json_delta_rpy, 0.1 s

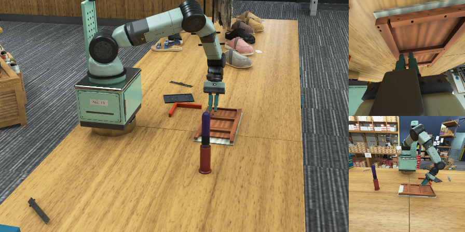R 415 167 52, 2 -51 -86, 100 5 0, 13. Camera 688 -1697 901, -21 88 -43, 97 23 -1

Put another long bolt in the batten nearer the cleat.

{"arm": {"position": {"x": -8.0, "y": 9.8, "z": 0.4}, "rotation": {"roll": 3.6, "pitch": 0.7, "yaw": 5.1}}}
